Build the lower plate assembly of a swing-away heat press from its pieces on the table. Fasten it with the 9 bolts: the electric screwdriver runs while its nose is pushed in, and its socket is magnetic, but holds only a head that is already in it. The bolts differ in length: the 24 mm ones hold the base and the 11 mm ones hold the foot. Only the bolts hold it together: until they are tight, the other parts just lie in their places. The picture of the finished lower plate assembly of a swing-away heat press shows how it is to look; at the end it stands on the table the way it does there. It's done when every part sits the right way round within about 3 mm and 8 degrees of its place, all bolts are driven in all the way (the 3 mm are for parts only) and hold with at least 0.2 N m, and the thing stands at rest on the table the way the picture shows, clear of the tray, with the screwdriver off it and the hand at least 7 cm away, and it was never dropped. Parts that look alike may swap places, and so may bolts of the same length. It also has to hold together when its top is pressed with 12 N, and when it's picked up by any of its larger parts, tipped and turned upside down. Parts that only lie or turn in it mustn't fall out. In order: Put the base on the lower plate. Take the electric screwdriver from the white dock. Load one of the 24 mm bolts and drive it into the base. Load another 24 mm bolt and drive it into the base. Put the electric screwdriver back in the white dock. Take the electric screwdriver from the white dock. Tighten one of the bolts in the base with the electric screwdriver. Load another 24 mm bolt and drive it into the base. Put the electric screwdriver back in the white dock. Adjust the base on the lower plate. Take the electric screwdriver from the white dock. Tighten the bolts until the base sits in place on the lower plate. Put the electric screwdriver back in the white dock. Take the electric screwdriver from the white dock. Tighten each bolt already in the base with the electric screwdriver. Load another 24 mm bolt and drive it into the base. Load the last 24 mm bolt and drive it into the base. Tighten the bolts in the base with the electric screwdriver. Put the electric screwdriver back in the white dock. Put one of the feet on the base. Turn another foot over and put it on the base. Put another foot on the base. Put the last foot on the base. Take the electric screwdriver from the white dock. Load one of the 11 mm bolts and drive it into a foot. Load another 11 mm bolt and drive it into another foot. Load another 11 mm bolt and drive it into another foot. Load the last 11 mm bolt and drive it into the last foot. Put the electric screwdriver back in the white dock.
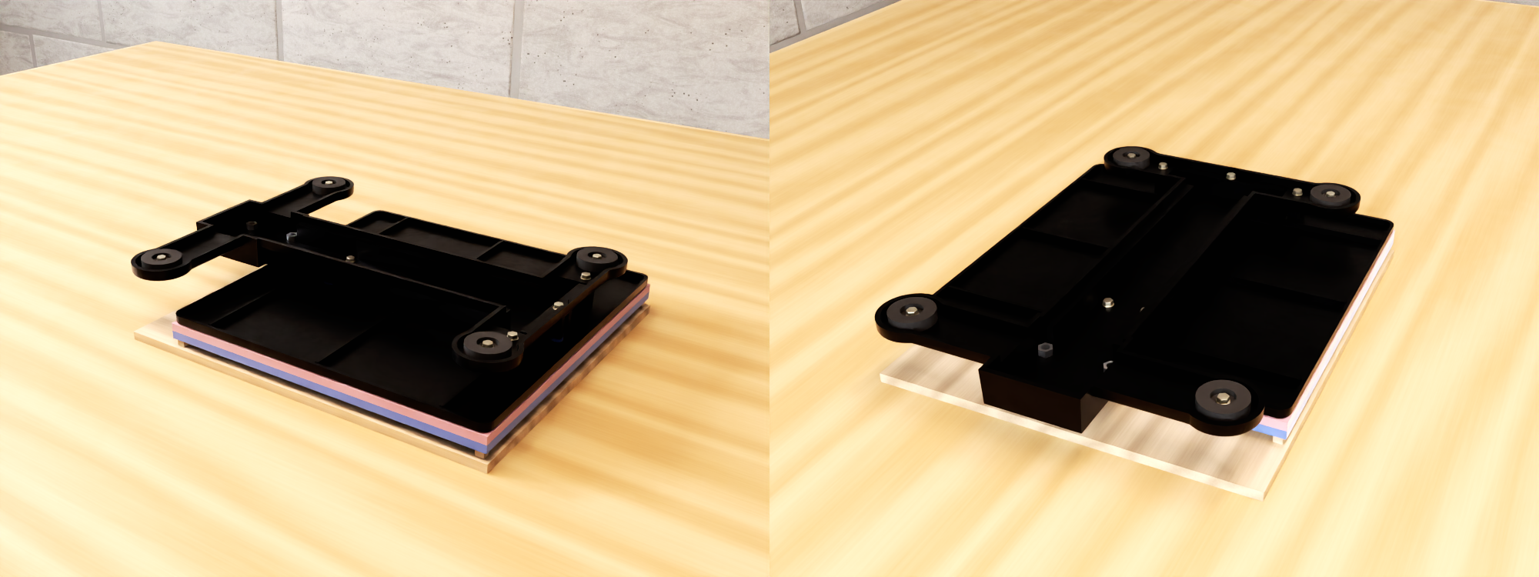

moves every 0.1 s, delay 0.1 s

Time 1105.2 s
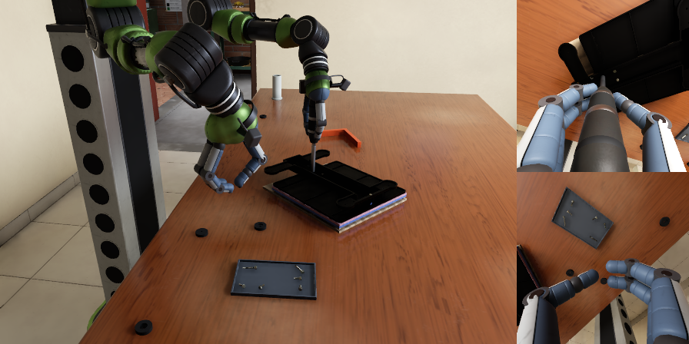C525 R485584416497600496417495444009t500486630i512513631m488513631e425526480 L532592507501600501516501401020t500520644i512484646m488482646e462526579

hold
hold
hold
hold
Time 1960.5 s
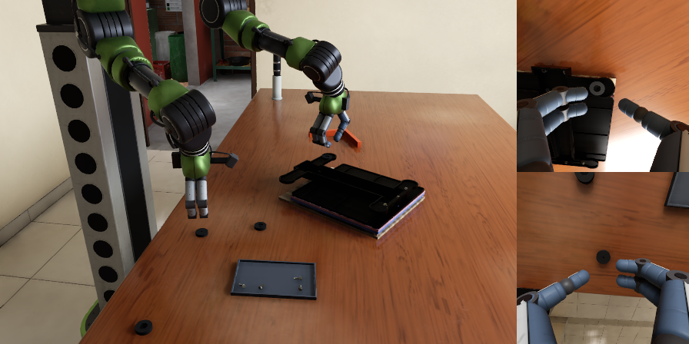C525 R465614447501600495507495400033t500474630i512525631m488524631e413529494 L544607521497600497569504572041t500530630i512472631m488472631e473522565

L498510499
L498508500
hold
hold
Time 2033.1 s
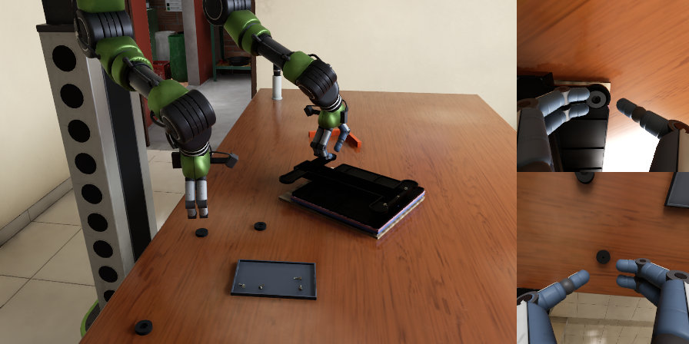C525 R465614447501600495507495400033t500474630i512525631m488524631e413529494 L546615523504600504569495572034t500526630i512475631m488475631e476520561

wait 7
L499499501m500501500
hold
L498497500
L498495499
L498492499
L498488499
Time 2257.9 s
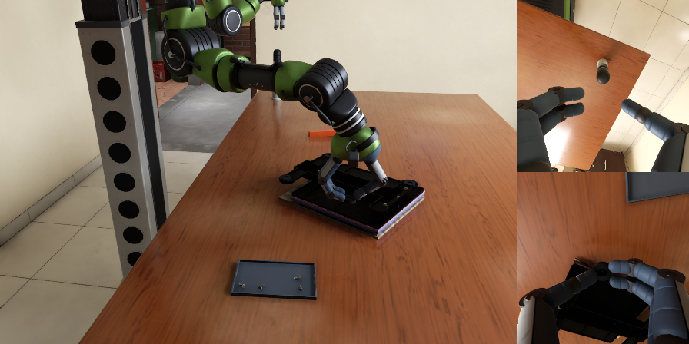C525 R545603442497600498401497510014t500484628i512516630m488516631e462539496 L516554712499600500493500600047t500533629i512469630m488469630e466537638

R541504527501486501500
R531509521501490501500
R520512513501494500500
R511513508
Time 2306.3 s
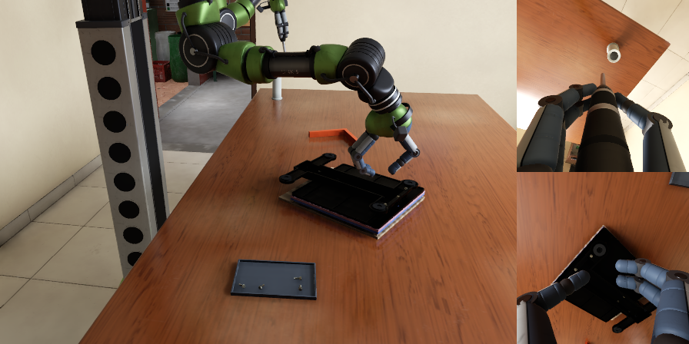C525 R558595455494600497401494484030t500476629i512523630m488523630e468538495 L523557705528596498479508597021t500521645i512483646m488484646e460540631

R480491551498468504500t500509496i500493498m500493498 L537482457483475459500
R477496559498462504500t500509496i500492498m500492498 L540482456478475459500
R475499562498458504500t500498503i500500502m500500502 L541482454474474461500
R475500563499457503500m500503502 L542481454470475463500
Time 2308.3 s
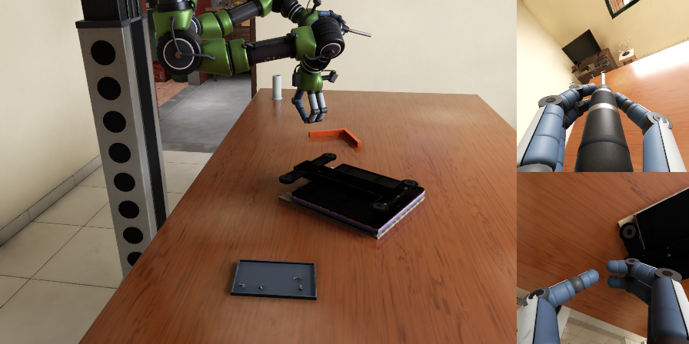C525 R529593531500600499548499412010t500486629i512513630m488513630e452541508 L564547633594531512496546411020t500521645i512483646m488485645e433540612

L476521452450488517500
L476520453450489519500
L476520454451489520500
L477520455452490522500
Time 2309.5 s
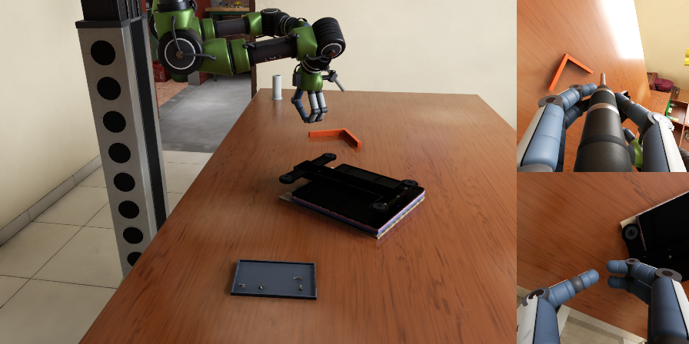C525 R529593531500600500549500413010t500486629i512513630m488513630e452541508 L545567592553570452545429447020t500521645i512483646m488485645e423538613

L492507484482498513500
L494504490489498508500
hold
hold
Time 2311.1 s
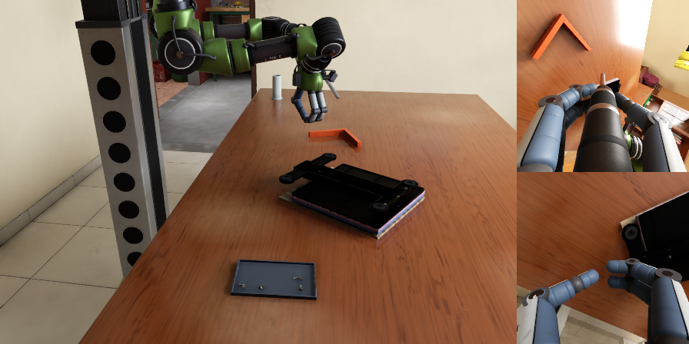C525 R529592531500600500548500413010t500486629i512513630m488513630e452540508 L543568588546567442555427460020t500521645i512483646m488485645e423537613

R499472500e499472500 L499471500e501472500
R499471500e500470500 L499470500e501470500
R499475500e500475500 L499475500e501475500
R499484500 L499483500
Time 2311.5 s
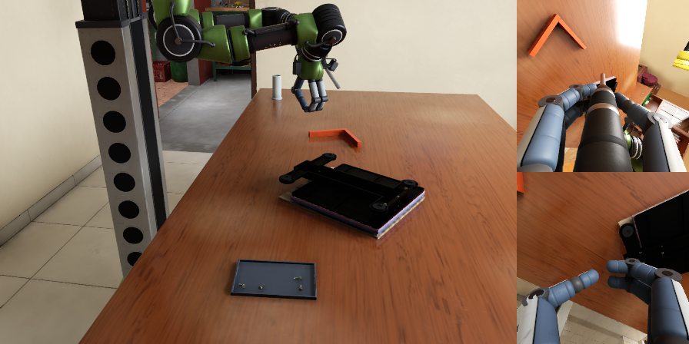C525 R529583531500600500549500413010t500486629i512513630m488513630e452532508 L543559588546567442555427460020t500521645i512483646m488485645e423528613

hold
hold
hold
hold
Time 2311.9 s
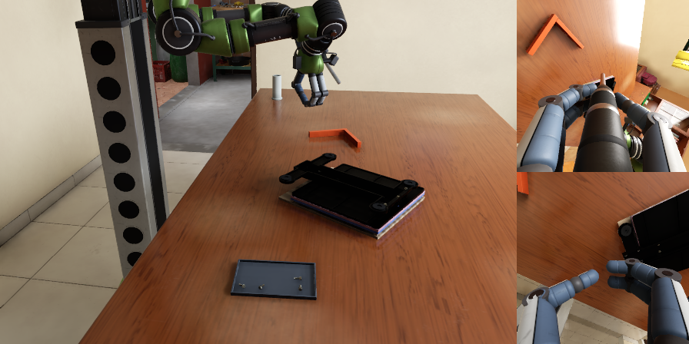C525 R529582531500600500549500413010t500486629i512513630m488513630e452530508 L543558588546567442555427460020t500521645i512483646m488485645e423526613

hold
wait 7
B500498500
B499492498
B498483496
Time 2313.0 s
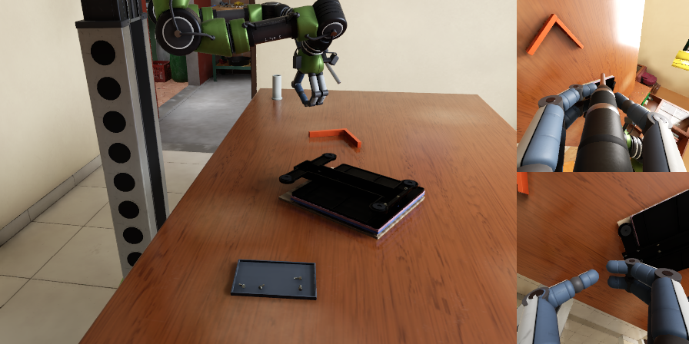C525 R529582530500600499548500412010t500486629i512513630m488513630e452530506 L543558587546567441555427460020t500521645i512483646m488485645e423526612

B498474494
B497466493
B496458491
B495450489
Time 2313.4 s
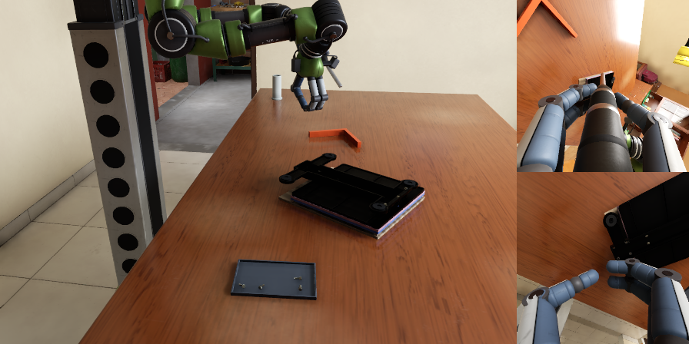C525 R527582514500600500547500411010t500486629i512513630m488513630e449530493 L542558571545567441554427459020t500521645i512483646m488485645e422526599

B494444487
B494440486
B493436485
B493433485
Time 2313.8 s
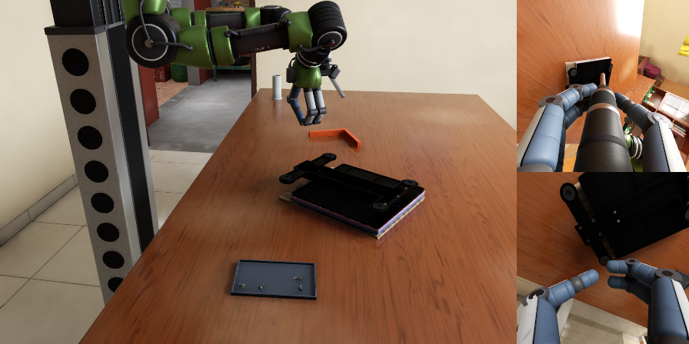C525 R522582485500600500543500410010t500486629i512513630m488513630e443530467 L539558541543567439553427457020t500521645i512483646m488485645e420526574

B493431485
B493431485
L499499500 B493431484
B493433485
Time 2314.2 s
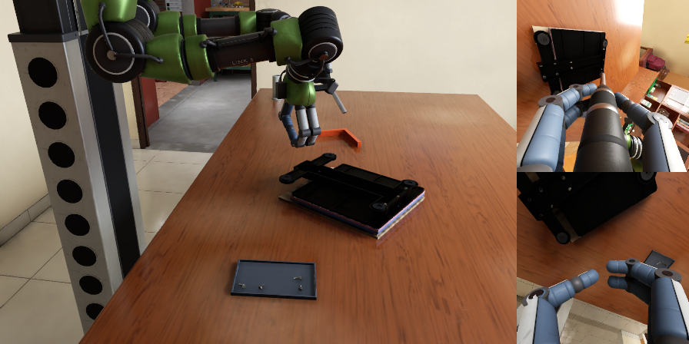C525 R514582452500600500539500408010t500486629i512513630m488513630e435530437 L534558507540567437551427454020t500521645i512483646m488485645e417526545

B494436486
B494441487
B495446487
B495453489
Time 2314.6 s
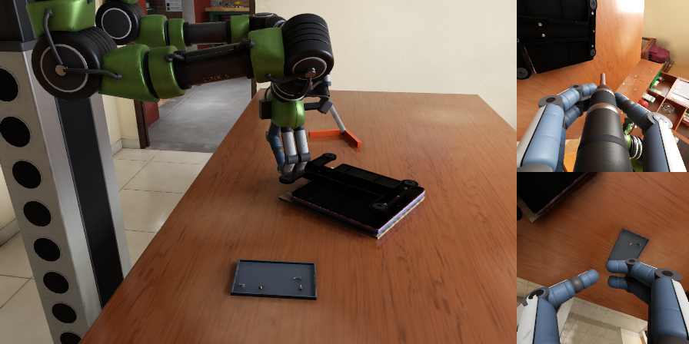C525 R506582423500600500535500406010t500486629i512513630m488513630e427530412 L529558477537567436549427452020t500521645i512483646m488485645e413526521

R499499502 B496460491
B497467493
B498476494
B498485496
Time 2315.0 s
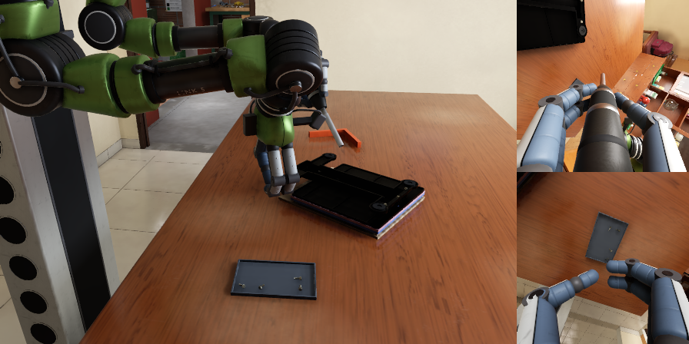C525 R501582407500600500533500406010t500486629i512513630m488513630e422530397 L525557460536567435548427451020t500521645i512483646m488485645e411526506

hold
hold
hold
hold
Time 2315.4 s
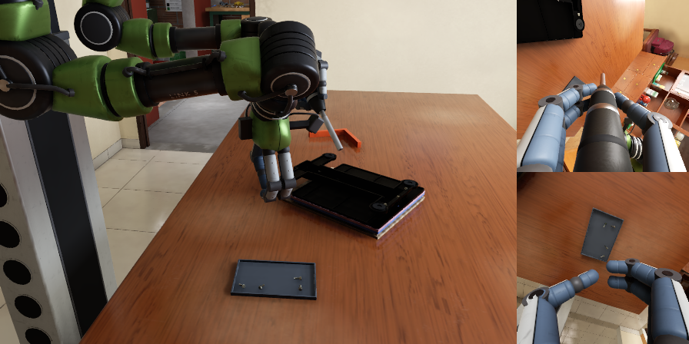C525 R501582406500600500533500406010t500486629i512513630m488513630e421530396 L525558459536567434548427451020t500521645i512483646m488485645e411526505

hold
hold
hold
hold
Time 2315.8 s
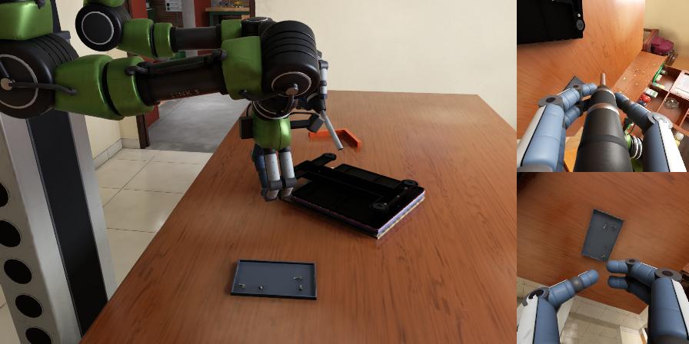C525 R501582405500600500533500406010t500486629i512513630m488513630e421530396 L525558459536567435547427451020t500521645i512483646m488485645e410526505

hold
hold
hold
hold
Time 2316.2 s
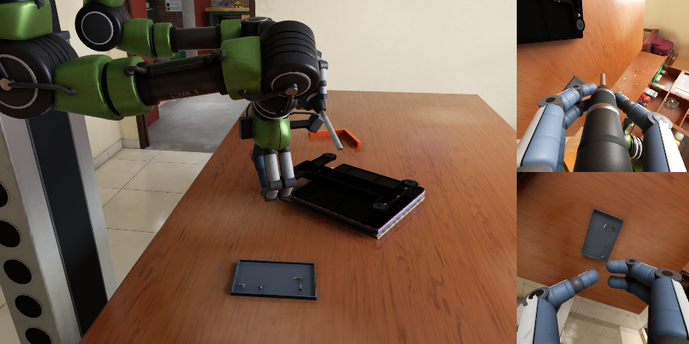C525 R501582406500600500533500406010t500486629i512513630m488513630e421530396 L525558459536567434548427451020t500521645i512483646m488485645e410526505

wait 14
Li500527488
hold
hold
hold
hold
hold
R499501500500501500500
R498505501500504500500
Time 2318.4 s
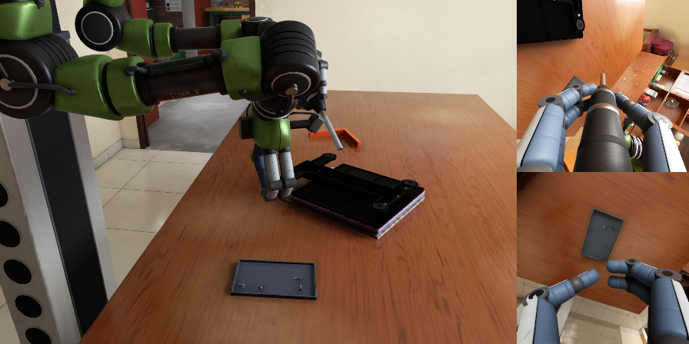C525 R501582405500600500533500406010t500486629i512513630m488513630e421530396 L525558459536567435548427451020t500521645i512483646m488485645e410526505

R497511502500509500500
R495520503500516499500
R494529503500523499500
R492539504500529499500
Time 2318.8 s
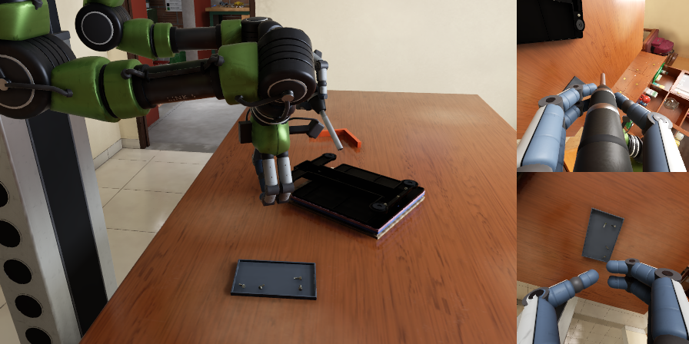C525 R500586406500600500523500403010t500486629i512513630m488513630e418530396 L525558459536567435548427451020t500521645i512483646m488485645e410526505

R493543505500530499500
R493545505500528500500
R495540504500523499500
R495534503500516499500
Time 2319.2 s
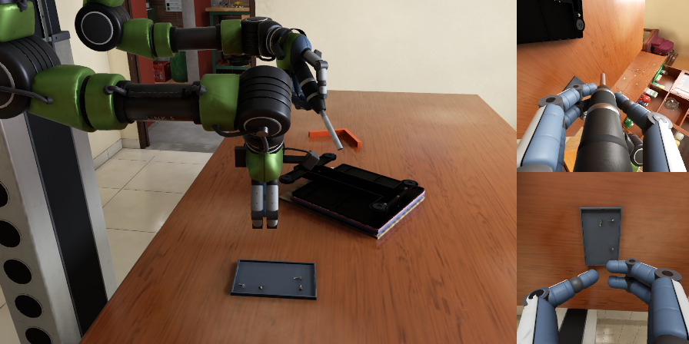C525 R499597407500600500496500400010t500486629i512513630m488513630e413530397 L525558459536567435547427451020t500521645i512483646m488485645e410526505

R496525501500510499500
R497517500
R498510500
hold
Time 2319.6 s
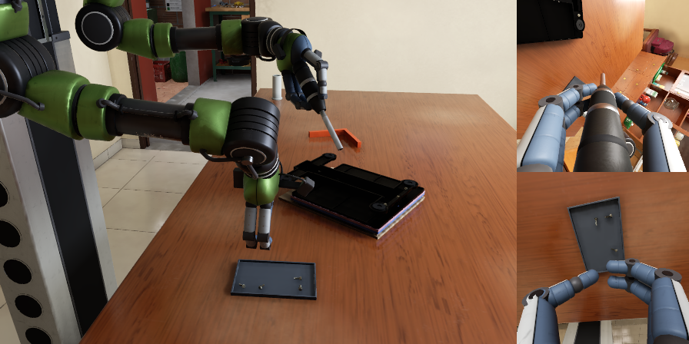C525 R498607408500600500481500402010t500486629i512513630m488513630e411530397 L525558459536567435548427451020t500521645i512483646m488485645e411526505

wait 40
Li500527487
hold
hold
hold
hold
hold
hold
hold
hold
hold
hold
hold
hold
hold
hold
hold
hold
hold
hold
hold
hold
hold
hold
hold
hold
hold
hold
hold
hold
hold
hold
hold
hold
hold
R501500500499502500500
R504502500499504500500
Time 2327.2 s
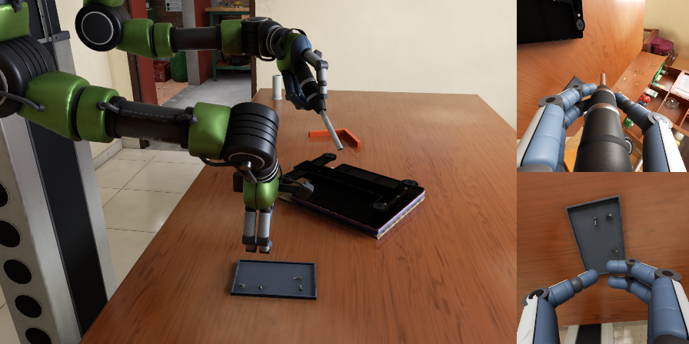C525 R498608408500600500481500402010t500486629i512513630m488513630e411530397 L525558459536567435548427451020t500521645i512483646m488485645e411526505

R509504500498509501500i500499500m500499500
R514507500497514501500t500501500
R520510500497520502500t500502499
R525513500496525502500t500504498i500497499m500497499
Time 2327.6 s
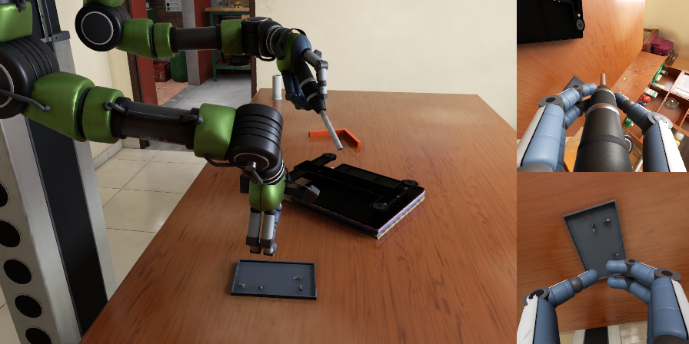C525 R502610408498600497468497405008t500487629i512512630m488512630e414530397 L525558459536567435548427451020t500521645i512483646m488485645e411526505

R527516500496526501500t500506496i500496498m500495498
R526518500497525500500i500496498
R521519500498521500500t500498502i500501501m500501501
R516519500499516500500
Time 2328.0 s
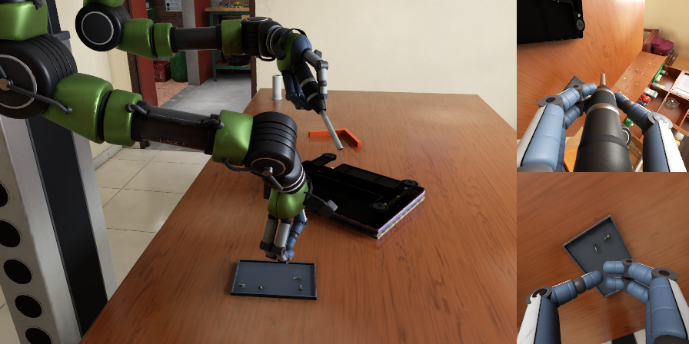C525 R509614408496600494447493416000t500492626i512509629m488508629e419530396 L525558459536567435548427451020t500521645i512483646m488485645e411526505

R509518500499511499500
R504516500
R501512500
R500508500
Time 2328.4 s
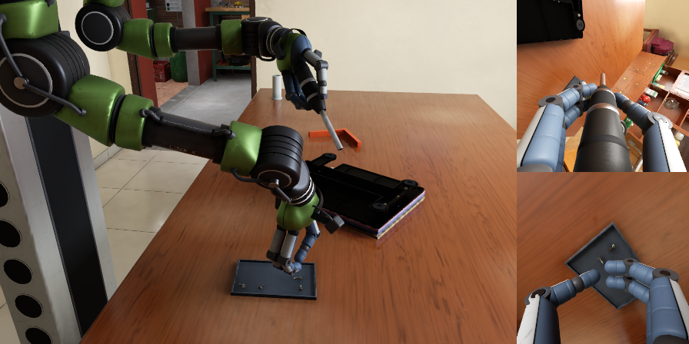C525 R512621408495600494437492423006t500488629i512511630m488511631e424530397 L525558459536567435548427451020t500521645i512483646m488485645e410526505

hold
R499502500
hold
hold
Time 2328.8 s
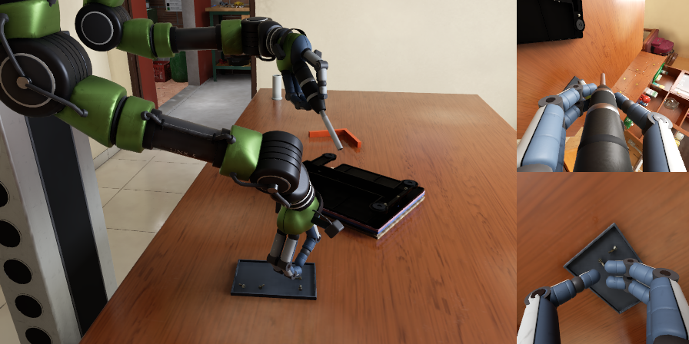C525 R512622408496600494437493423006t500488629i512511630m488511631e425530397 L525558459536567435548427451020t500521645i512483646m488485645e410526505

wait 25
R499501500
R499504500500501500500
R499506499
R499507499500502500500
R499507499
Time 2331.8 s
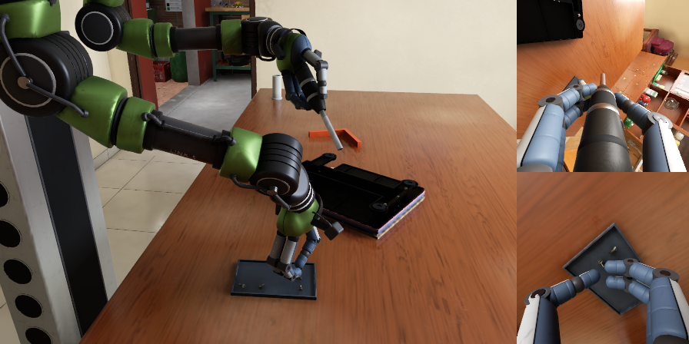C525 R512623408496600494436493424006t500488629i512511630m488511631e425530397 L525558459536567435548427451020t500521645i512483646m488485645e410526505

R498507500
R499505500500501500500
R499504500
hold
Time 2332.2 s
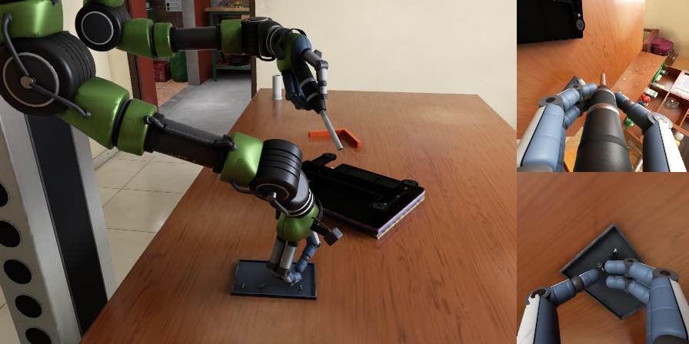C525 R512625407495600494435492424006t500488629i512511630m488511631e426530397 L525558459536567435548427451020t500521645i512483646m488485645e410526505

R499502500
R499502500
R499502500
R499502500
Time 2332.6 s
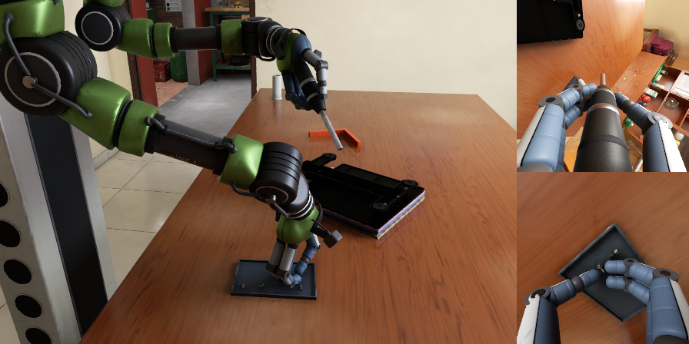C525 R512626407495600494435492425006t500488629i512511630m488511631e427530397 L525558459536567435548427451020t500521645i512483646m488485645e410526505

R499503500
R499499500
Rt500499501
hold
Rt500499501
Rt500499501
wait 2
